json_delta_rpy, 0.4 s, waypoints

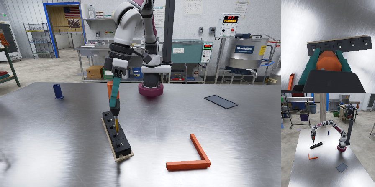R 494 -126 936, 6 -24 -97, -96 -27 0, 33. Camera 896 -5 1137, -91 -7 -40, -7 100 -1

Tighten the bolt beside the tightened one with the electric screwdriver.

{"arm": {"position": {"x": -0.1, "y": -0.1, "z": 3.9}, "rotation": {"roll": 0.0, "pitch": -0.1, "yaw": 0.1}, "grip": 0.00}}
